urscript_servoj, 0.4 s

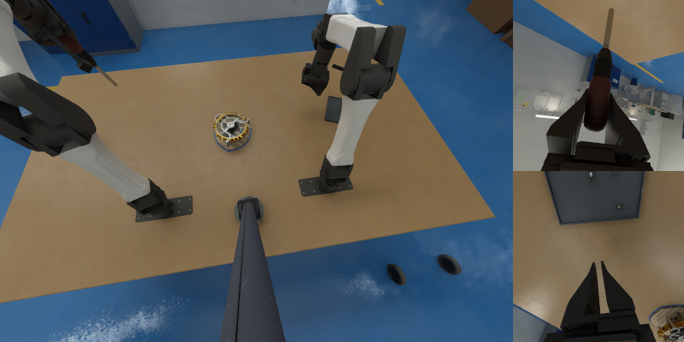R joints -4 27 81 70 89 -77, 445 -369 74, 3 2 -100, -95 30 -2, 11. L joints -18 17 55 54 92 8, 518 451 309, 75 28 -60, -41 91 -9, 34. Camera -103 -9 621, 38 -6 -92, -15 -99 0
servoj([-0.0769, 0.4782, 1.4135, 1.2242, 1.5488, -1.3426]) # right
rq_move(219) # right
servoj([-0.3183, 0.2970, 0.9627, 0.9502, 1.6052, 0.1391]) # left
rq_move(138) # left

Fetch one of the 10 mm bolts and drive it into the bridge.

servoj([-0.2835, 0.4503, 1.5169, 1.1731, 1.5664, -1.4719]) # right
servoj([-0.1125, 0.2078, 1.1126, 0.8562, 1.6281, 0.2099]) # left
rq_move(172) # left
